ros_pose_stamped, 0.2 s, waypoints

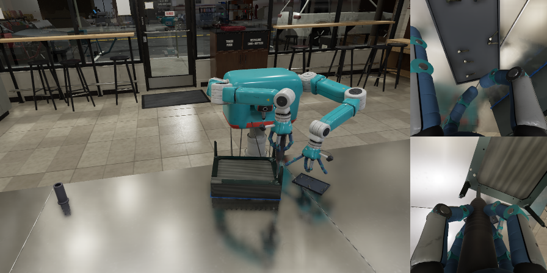R 563 -101 245, 0 2 -100, -79 61 1, 25, tips 0 -19 122, 19 0 122, 0 20 122, -19 0 122. L 494 79 61, 5 -18 -98, 96 -27 10, 9, tips 0 11 111, 91 0 113, 0 -11 111, -96 0 109. Base. Camera 1484 -544 793, -89 12 -45, 15 99 -3
right_pose: {position: {x: 0.5627, y: -0.1013, z: 0.2446}, orientation: {x: -0.441, y: 0.898, z: 0.007, w: 0.004}}
right_gripper: {position: 0.0250}
right_thumb: {thumb_x: 0.0000, thumb_y: -0.0189, thumb_z: 0.1222}
right_index: {index_x: 0.0186, index_y: 0.0000, index_z: 0.1220}
right_middle: {middle_x: 0.0000, middle_y: 0.0196, middle_z: 0.1221}
right_ring: {ring_x: -0.0190, ring_y: 0.0000, ring_z: 0.1220}
left_pose: {position: {x: 0.4938, y: 0.0787, z: 0.0607}, orientation: {x: 0.797, y: 0.596, z: -0.034, w: 0.087}}
left_gripper: {position: 0.0089}
left_thumb: {thumb_x: 0.0000, thumb_y: 0.0112, thumb_z: 0.1111}
left_index: {index_x: 0.0910, index_y: 0.0000, index_z: 0.1131}
left_middle: {middle_x: 0.0000, middle_y: -0.0111, middle_z: 0.1110}
left_ring: {ring_x: -0.0961, ring_y: 0.0000, ring_z: 0.1087}
base: {forward: 0.0000, left: 0.0000, turn_left: 0.000}

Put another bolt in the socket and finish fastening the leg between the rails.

right_pose: {position: {x: 0.5624, y: -0.1012, z: 0.2458}, orientation: {x: -0.441, y: 0.898, z: 0.007, w: 0.004}}
right_gripper: {position: 0.0108}
right_thumb: {thumb_x: -0.0010, thumb_y: 0.0070, thumb_z: 0.1063}
right_index: {index_x: -0.0124, index_y: -0.0030, index_z: 0.1001}
right_middle: {middle_x: -0.0050, middle_y: -0.0146, middle_z: 0.0981}
right_ring: {ring_x: 0.0160, ring_y: -0.0030, ring_z: 0.0956}
left_pose: {position: {x: 0.4964, y: 0.0817, z: 0.0485}, orientation: {x: 0.638, y: 0.770, z: -0.007, w: 0.016}}
left_gripper: {position: 0.0015}
left_thumb: {thumb_x: 0.0000, thumb_y: 0.0071, thumb_z: 0.1086}
left_index: {index_x: 0.0935, index_y: 0.0000, index_z: 0.1110}
left_middle: {middle_x: 0.0000, middle_y: -0.0055, middle_z: 0.1074}
left_ring: {ring_x: -0.0926, ring_y: 0.0000, ring_z: 0.1117}
base: {forward: -0.0002, left: 0.0000, turn_left: 0.000}
